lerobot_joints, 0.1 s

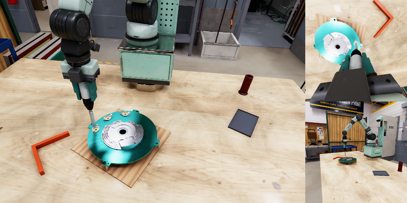R joints 14 32 -1 111 1 37 -15, 434 -148 214, -1 0 -100, -2 -100 0, 35. Camera 916 107 600, -78 -6 -62, -11 99 3
{"j1.pos": 14.4, "j2.pos": 31.5, "j3.pos": -1.0, "j4.pos": 111.0, "j5.pos": 0.9, "j6.pos": 37.4, "j7.pos": -14.6, "grip.pos": 37}

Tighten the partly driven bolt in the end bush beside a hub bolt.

{"j1.pos": 14.9, "j2.pos": 29.6, "j3.pos": -1.0, "j4.pos": 114.0, "j5.pos": 0.8, "j6.pos": 36.4, "j7.pos": -15.1, "grip.pos": 0}
